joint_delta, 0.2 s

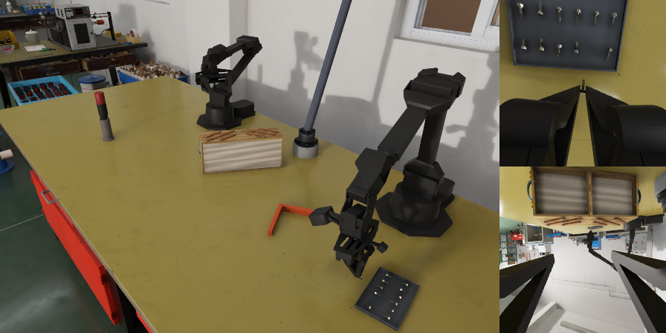R joints 12 -60 158 72 55 -88, 197 -277 222, 35 88 -32, -93 36 -2, 66. L joints -2 11 112 -9 57 -77, 428 513 49, 1 14 -99, 99 17 3, 6. Camera 1002 781 664, -58 -64 -50, -74 67 1

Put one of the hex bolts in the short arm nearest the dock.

L540473516544494504494
